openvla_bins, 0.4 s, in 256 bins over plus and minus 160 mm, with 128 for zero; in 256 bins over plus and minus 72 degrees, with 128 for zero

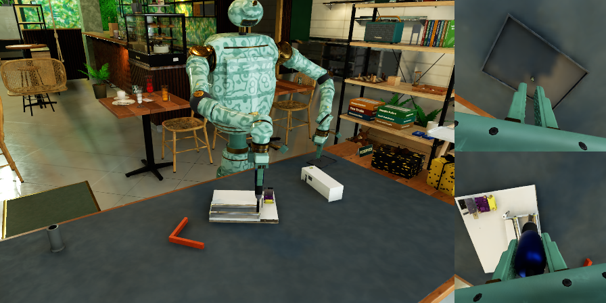R 119 106 1207, -1 92 39, 3 39 -92, 35. L 503 21 1766, -2 91 41, -51 35 -79, 13. Base. Camera 1505, 0 -92 -39

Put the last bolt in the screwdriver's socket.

128 128 128 128 128 128 56 128 128 128 127 128 128 36 128 128 128
